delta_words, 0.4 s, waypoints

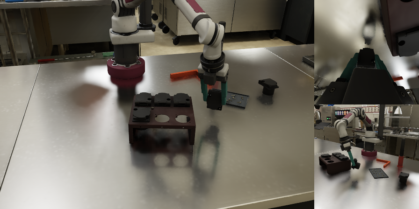R 189 449 800, 19 95 26, -88 5 46, 49. Camera 531, 0 51 86, 100 -1 0

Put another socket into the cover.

R left 32 up 45 near 42 tipnear 25 ccw 7 tipleft 8 close 10
